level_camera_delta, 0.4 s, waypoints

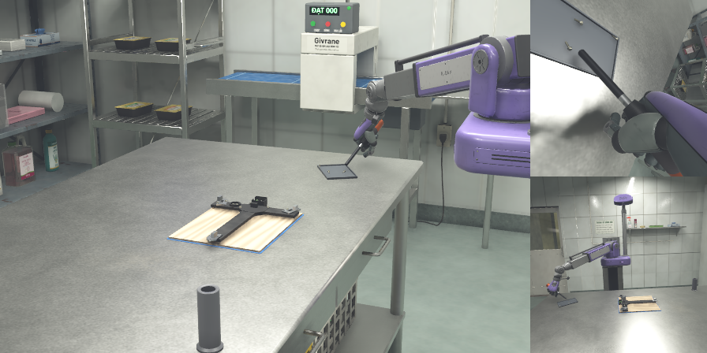R 353 616 2342, 47 88 12, -80 36 47, 0, tips 36 65 102, 19 31 74, 6 29 74, -8 26 70, -20 27 70. Base. Camera 652, 0 28 96, 100 1 0

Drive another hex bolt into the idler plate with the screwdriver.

R499509496501498500500t498502499i500499496m500500498r500503484l503500483 B500500500
